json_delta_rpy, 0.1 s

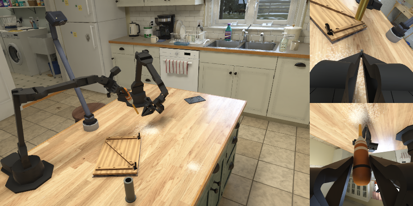R 288 51 284, 38 69 -62, -90 44 -6, 31. L 321 159 98, -42 -71 -57, -91 31 29, 2. Camera 1051 -849 784, -48 76 -44, 86 51 -5

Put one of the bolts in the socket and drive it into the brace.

{"right": {"position": {"x": -3.0, "y": 4.0, "z": -3.0}, "rotation": {"roll": 0.5, "pitch": -0.4, "yaw": 1.3}, "grip": 0.40}, "left": {"position": {"x": -0.1, "y": -0.7, "z": 1.3}, "grip": 0.02}}
